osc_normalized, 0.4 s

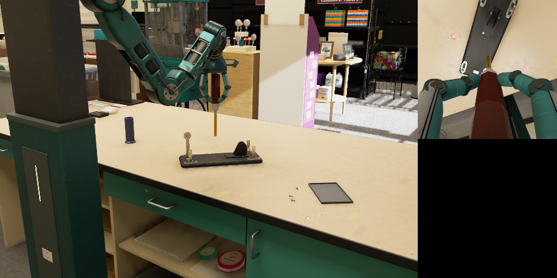R 497 -76 250, -3 -3 -100, -80 -60 4, 24, tips 0 -19 151, 21 12 151, -15 9 151. Base. Camera -717 -969 543, 76 58 -28, 60 -80 -1

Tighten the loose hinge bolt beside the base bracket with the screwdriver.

[0.482, -0.195, -0.073, 0.036, -0.025, 0.421, 0.89, 0.000, 0.000, 0.000, 0.000, 0.000, 0.000, 0.000, 0.000, 0.000, 0.000, 0.000, 0.000]
